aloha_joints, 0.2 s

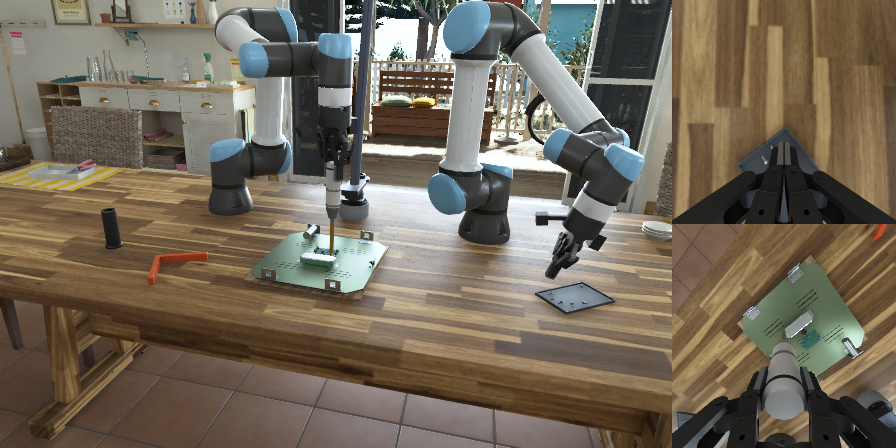R joints 39 13 87 100 91 82, 431 48 1032, 2 -1 -100, -68 -73 -1, 35. L joints -50 1 130 115 80 39, 411 565 836, -4 -32 -95, -100 0 4, 0. Camera 1522 347 1338, -90 -24 -37, -26 96 1
[-0.873, 0.022, 2.261, 2.004, 1.395, 0.676, 0.00, 0.678, 0.225, 1.514, 1.744, 1.581, 1.432, 0.41]

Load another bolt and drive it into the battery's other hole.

[-0.869, 0.032, 2.272, 2.161, 1.479, 0.751, 0.00, 0.678, 0.223, 1.513, 1.743, 1.580, 1.432, 0.27]
